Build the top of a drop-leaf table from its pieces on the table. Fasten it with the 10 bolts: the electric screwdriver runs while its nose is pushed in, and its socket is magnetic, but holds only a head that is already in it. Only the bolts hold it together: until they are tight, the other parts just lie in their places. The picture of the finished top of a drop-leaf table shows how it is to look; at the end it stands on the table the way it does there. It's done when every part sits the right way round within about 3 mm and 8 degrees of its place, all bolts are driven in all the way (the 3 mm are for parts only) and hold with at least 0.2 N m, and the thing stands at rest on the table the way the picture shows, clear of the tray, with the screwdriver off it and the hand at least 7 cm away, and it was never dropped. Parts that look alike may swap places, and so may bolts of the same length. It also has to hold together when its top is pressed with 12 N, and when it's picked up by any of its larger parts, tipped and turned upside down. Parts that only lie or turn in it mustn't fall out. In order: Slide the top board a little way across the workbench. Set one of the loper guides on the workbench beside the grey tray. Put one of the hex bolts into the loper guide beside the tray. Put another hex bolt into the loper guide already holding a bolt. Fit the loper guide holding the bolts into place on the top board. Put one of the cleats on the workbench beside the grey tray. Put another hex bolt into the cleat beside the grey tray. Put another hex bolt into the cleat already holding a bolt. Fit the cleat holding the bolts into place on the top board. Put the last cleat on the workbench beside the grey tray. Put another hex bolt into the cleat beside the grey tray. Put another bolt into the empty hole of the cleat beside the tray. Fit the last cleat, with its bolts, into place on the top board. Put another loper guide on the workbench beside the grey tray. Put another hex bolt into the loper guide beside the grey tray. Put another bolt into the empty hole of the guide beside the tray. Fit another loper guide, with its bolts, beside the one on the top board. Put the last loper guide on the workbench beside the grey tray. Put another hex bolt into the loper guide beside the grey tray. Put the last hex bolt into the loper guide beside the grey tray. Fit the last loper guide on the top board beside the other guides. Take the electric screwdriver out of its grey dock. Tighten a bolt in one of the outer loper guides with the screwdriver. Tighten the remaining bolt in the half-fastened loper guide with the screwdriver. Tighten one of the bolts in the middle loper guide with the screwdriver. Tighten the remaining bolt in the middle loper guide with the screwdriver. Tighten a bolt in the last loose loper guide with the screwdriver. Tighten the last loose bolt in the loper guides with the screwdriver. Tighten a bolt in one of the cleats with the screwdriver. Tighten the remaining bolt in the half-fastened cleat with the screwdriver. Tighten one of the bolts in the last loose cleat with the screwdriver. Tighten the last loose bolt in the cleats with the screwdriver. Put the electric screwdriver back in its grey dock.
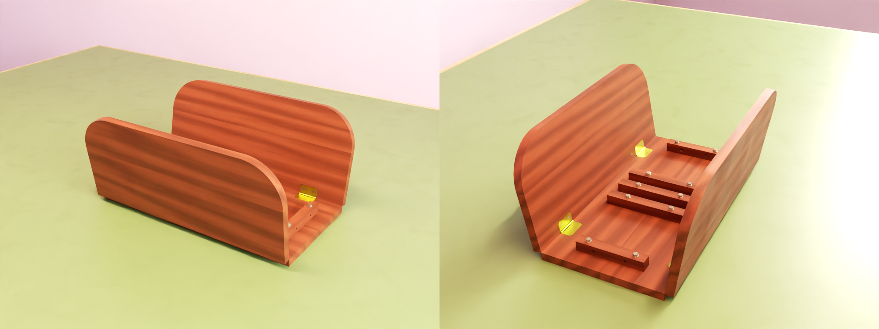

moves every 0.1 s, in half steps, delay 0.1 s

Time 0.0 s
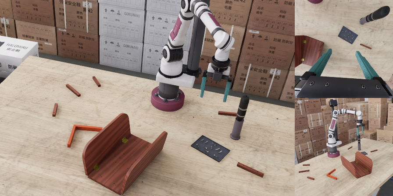C536 R581727563501600500597499475080

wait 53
R496500497500500500480
R481502490498502501500
R462502480496504502500
R438504465495504503500
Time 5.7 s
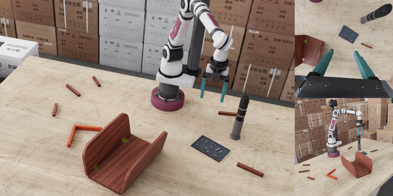C536 R578727562500600499597499474062

R417508451493506504500
R404512445492508506500
R400514445492508506500
R400516445490508507500
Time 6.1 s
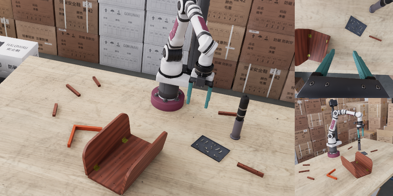C536 R561729552498600495595500470060

R400518445489508506500
R400520445489508506500
R399522443490508507500
R399524443490508507500
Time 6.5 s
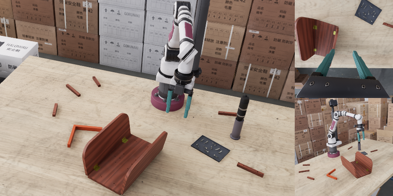C536 R541733540495599489593501464060

R399526443489508506500
R401530442489508506500
R403536441489508506500
R403540443489508506500
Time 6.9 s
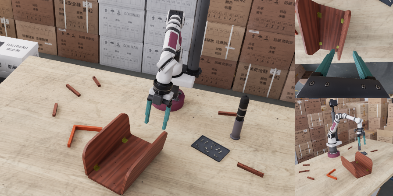C536 R520739528491598484591502459060

R404544445489508506500
R408548447489506506500
R411554448489506506500
R414560449489506506500
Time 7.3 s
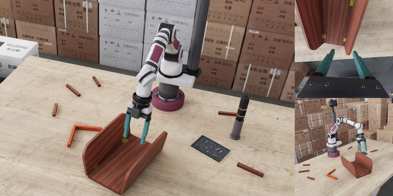C536 R501748517488597479589501454060

R417566451489506506500
R422574456489506506500
R428580459490506503500
R437588463490506503500
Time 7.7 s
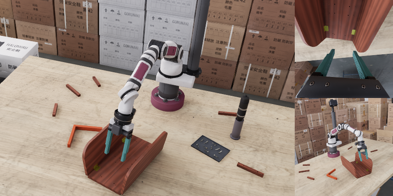C536 R485763508485596475587501451060

R448596467493504504500
R461602473495502503500
R475600479495502503500
R488586486
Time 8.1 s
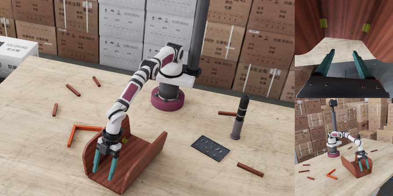C536 R475782502483595472586500448060

R494568492
R498546496
R499532498
R499520498
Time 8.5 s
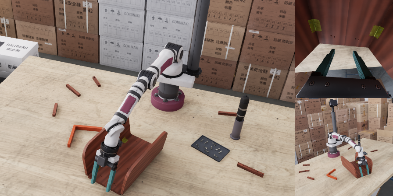C536 R474795501482594471585500448060

R500512500
R506506506
R509502513
R511498517
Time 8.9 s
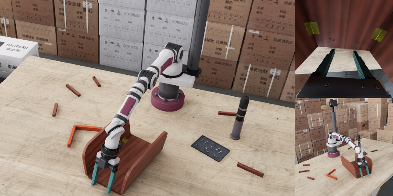C536 R474797502482594471585500448060

R510498519
R513500520
R514504522
R517506527
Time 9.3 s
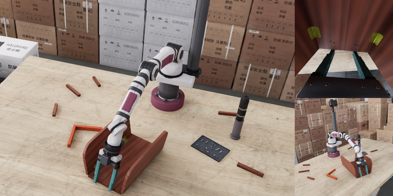C536 R476796505482593469585500448060

R517506527
R518508529
R518510529
R518510529
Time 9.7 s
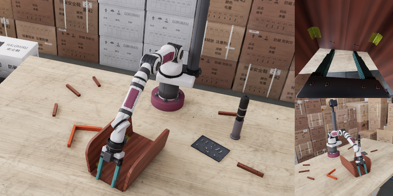C536 R478796509481593468585500448060

R519510526
R518510525
R517512523
R512512518
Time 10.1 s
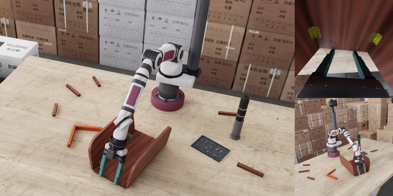C536 R481796512481593469585500448060

R512512518
R511512517
R509512516
hold
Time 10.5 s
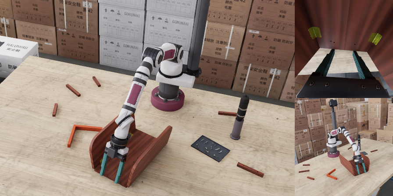C536 R481796513481593468585500448060

R507514512
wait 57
R504512507
R500506500
R497498495
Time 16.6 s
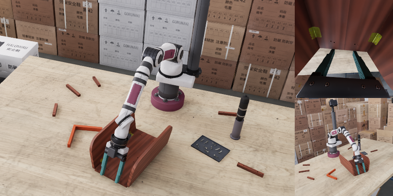C536 R482796514481593469585500448060

R496492493
R498482496
R500470500
R500460500
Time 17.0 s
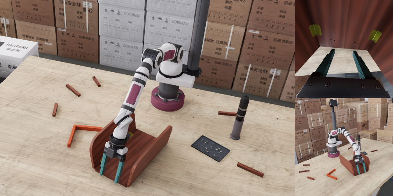C536 R481794513482594471585500448060

R499450498
R504436498
R511416499502496499500
R522402499503492501500
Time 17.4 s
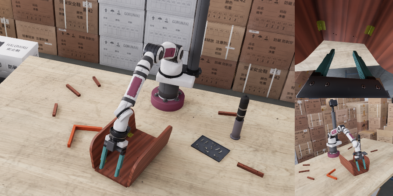C536 R481784513482594470585500448060

R538396500504486503500
R555402500505480502466
R572416500508474502500
R589436500508468502500
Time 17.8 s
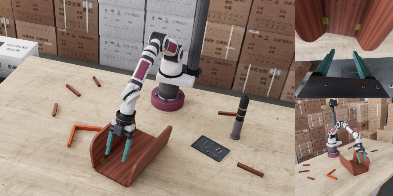C536 R489763513484594471590502456056

R602458500508464502500
R607478501508462502500
R611492499509460504500
R612504501509458504500
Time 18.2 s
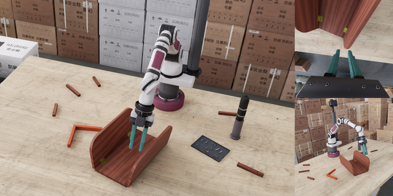C536 R509753513488595472598506479026

R614514500508458502500
R614520500507458501500
R612526501507460501500
R611532499505460502500
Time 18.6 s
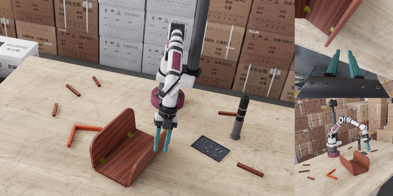C536 R532755514492596475599510508026

R610538498505460502500
R608542499505460502500
R606544500503460501500
R606546500503460501500
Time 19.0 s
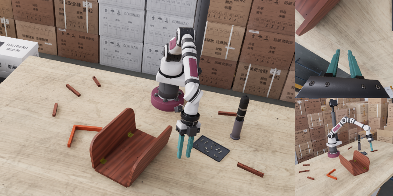C536 R554762514497597477593511536026

R607548501503462501500
R605550501502462499500
R604554499502462499500
R604556499500462500500
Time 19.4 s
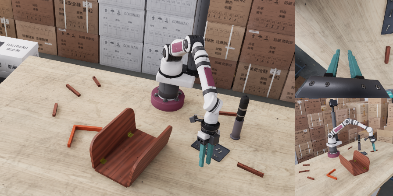C536 R576772515501598479579512560026

R599556499500464500500
R592552498499466498500
R579546499499472498500
R561538499499478498500
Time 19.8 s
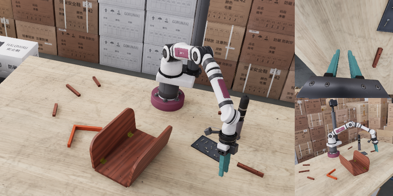C536 R596783515505598481562512578026

R540526499499484498500
R524516498499490498500
hold
hold
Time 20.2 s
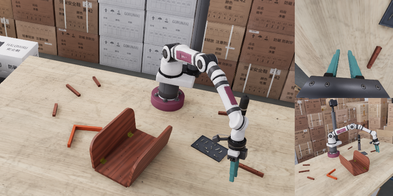C536 R605789515508598482552512585026

R500500500
hold
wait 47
R501500502
R511498512503500501500
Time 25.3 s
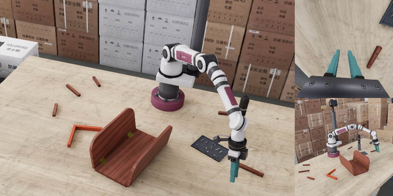C536 R606789515509598481551512585026

R528494526506500503500
R551492548512502505500
R570492567517502507500
R578496578520502507500
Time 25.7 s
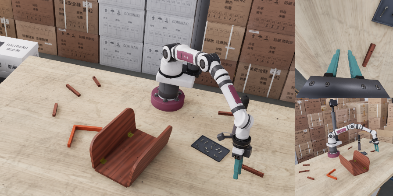C536 R611788521506599485552509585026

R577502579520502507500
R557510560516500505500
R535514536511500503500
R517514518
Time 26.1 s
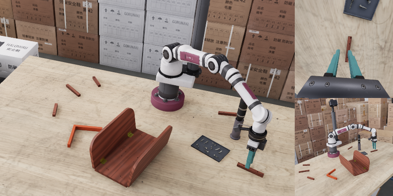C536 R626788535501600498552502585026

R506510508
hold
R500502500
hold
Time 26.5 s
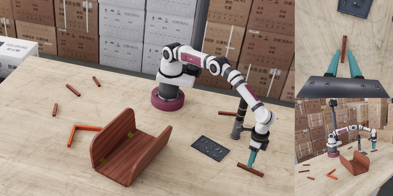C536 R628790538500600500552500585026

hold
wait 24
R502504499
R504514495
R506526494
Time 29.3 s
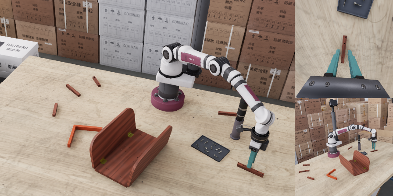C536 R628791538500600500552500585026

R504530495
R503528496
R501520497500500500500
R502514499
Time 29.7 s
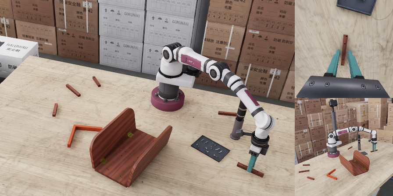C536 R629796537500600500552500585026

hold
hold
hold
hold
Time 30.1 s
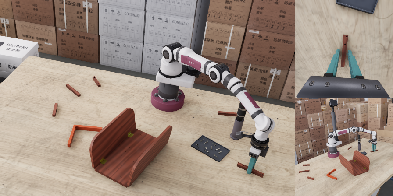C536 R629798537500600500552500585026

R500500500500500500474
hold
hold
hold
hold
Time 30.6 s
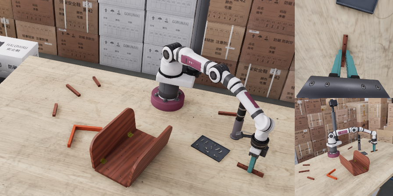C536 R629798537500600500552500585012

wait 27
R500498500
R500494500
R500486500
R499474503500502500500
R501468515500510500500
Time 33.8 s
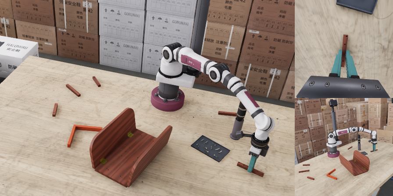C536 R629797537500600500552500585012

R507468535500522500500
R510476556501534502500
R513490570503542501500
R511508567502538499500
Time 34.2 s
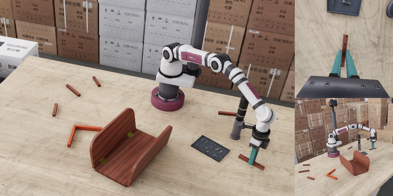C536 R630791543500600499564500577012

R508522548502528499500
R503528528501518502500
R502528512
R502522504
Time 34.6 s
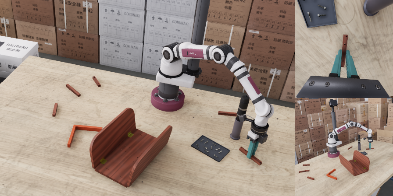C536 R632794553500600500579500561012

R502514499
R499508498
R499506498
R500504500
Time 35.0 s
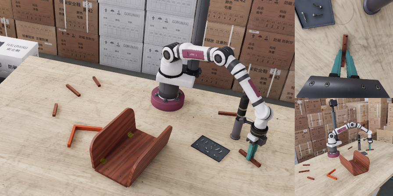C536 R632797553500600500579500561012

R500502500
hold
hold
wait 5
R500502500500500500532
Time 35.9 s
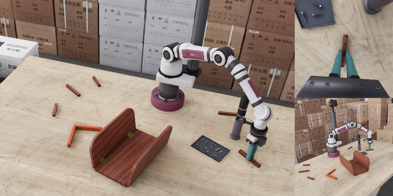C536 R632798553500600500579500561012

hold
hold
hold
hold
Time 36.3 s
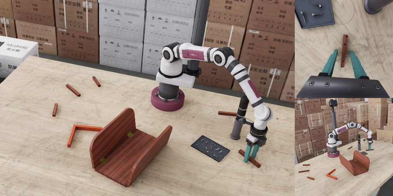C536 R632798553500600500579500561044

hold
R496498497
R489496492502500499500
R487496489
R491498491
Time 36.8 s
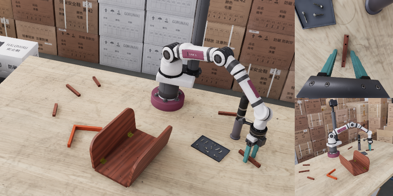C536 R631798553500600500579500561044

R493502495
R493502495
R493500495
R494496497
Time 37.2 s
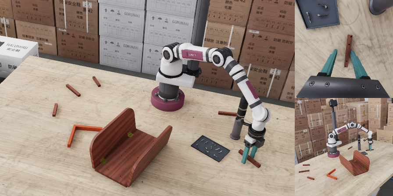C536 R629798551500600501579499561044

R494492497
R493490495
R492490493
R490490494
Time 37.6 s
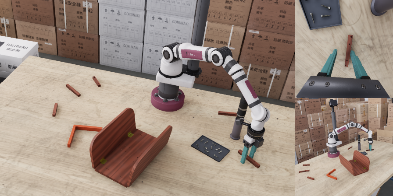C536 R628796550500600501579499561044

R489492492
R491494491
R492496493
R492496493
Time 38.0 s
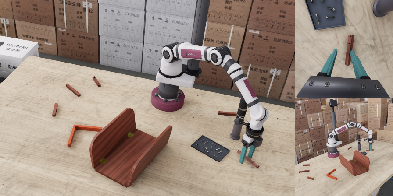C536 R626795549500600501579499561044

R497498499
R507500505
R512506509
R509512509
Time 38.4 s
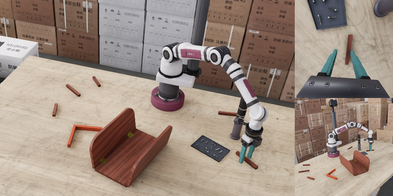C536 R625794548500600501579499561044

R505514504
R499514498
R495512496
R492506493
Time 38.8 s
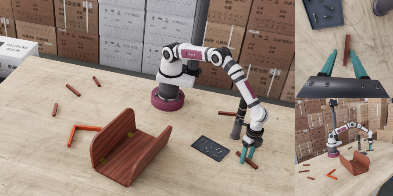C536 R626797549500600501579500561044

R491500491
R492496493
R493494495
R493490495
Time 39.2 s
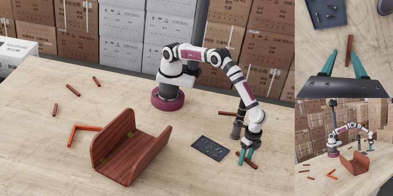C536 R625797548500600501579499561044

R492490493
R492490493
R491492491
R489494492
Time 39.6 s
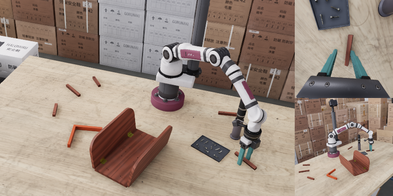C536 R623796547500600501579499561044

R490496494
R493496495
R496494500
R502488508
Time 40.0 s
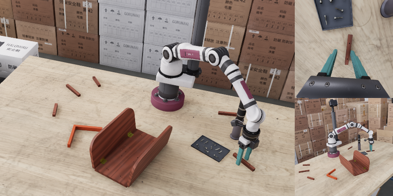C536 R621794545500600501579499561044

R509484516
R511484517
R510486515
R507488512
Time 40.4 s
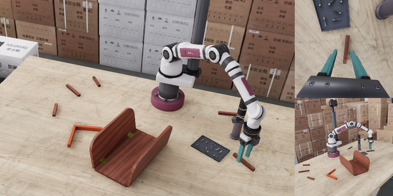C536 R622792548500600500579500561044

R505492509
hold
hold
hold
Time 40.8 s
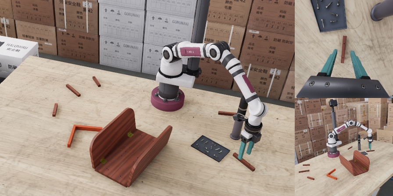C536 R623790549500600500579500561044

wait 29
R500500500500500500469
R493498504499502498500
R482496509497504499500
R463494520495508498500
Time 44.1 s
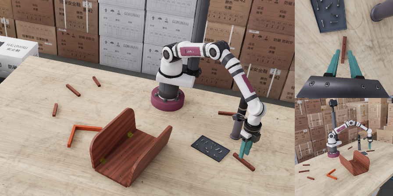C536 R622790550501600500580499560020

R445492529494510497500
R430488535494512497500
R427488537494514497500
R424488541494516497500
